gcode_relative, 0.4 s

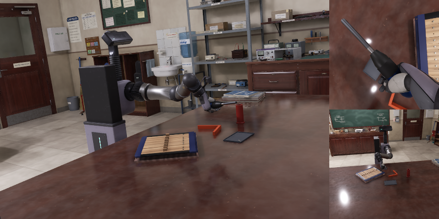R -17 -749 162, 82 -43 -37, -44 -8 -90, 0, tips 12 50 97, 17 40 99, 4 30 99, -9 38 95. Base. Camera -1496 -1586 526, 76 61 -20, 60 -79 -11

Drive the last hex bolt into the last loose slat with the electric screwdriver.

G91 G1 X33.8 Y4.2 Z-23.6 A5.0 B-14.5 C-6.5 S0.0
